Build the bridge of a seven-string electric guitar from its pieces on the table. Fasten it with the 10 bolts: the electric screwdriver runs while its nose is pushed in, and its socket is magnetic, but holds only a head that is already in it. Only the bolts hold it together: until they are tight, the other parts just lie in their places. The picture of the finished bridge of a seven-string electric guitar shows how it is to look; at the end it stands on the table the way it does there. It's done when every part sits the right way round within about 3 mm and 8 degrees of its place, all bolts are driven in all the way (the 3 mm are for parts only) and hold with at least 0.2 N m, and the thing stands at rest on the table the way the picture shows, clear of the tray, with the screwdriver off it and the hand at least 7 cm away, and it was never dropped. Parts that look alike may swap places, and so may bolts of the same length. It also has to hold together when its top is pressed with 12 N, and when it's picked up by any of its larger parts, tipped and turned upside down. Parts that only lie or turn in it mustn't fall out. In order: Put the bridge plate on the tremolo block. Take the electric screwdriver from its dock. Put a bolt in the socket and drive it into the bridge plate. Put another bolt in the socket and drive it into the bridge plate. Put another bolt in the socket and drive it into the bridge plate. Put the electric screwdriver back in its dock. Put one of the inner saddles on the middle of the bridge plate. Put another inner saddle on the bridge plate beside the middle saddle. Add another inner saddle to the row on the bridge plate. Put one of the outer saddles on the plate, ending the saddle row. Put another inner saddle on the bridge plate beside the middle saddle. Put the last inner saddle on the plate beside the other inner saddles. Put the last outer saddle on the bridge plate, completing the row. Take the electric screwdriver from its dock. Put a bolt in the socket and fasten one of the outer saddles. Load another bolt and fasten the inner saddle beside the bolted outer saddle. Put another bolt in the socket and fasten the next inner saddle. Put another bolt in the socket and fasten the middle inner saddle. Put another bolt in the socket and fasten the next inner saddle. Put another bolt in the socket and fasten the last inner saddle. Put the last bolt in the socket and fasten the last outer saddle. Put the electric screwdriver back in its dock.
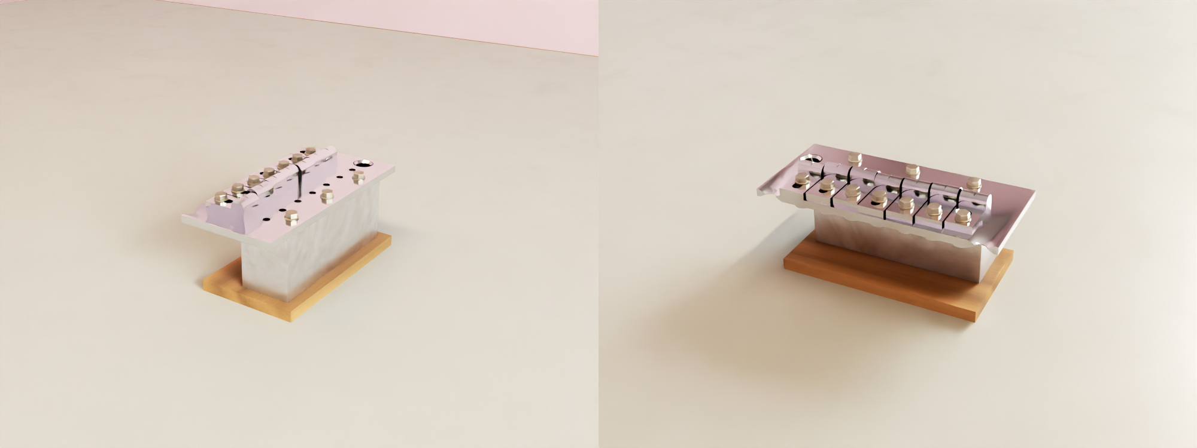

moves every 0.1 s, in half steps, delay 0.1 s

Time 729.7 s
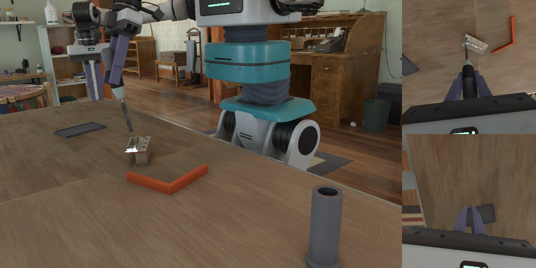C518 R416557517501600500409501458013e425495591 L443536457475593471557490418034e516475426

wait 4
L503500501
L506500501
L506502501
L503502501
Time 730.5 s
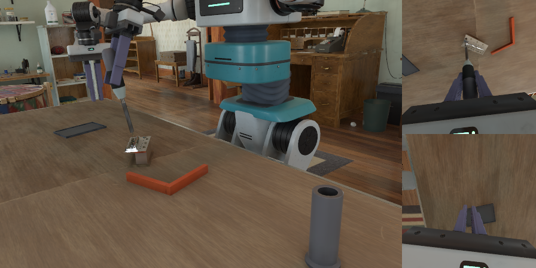C518 R416557517501600500409501458013e425495591 L444536458475592471556490418034e516476426

L502504499
L500504500
hold
hold
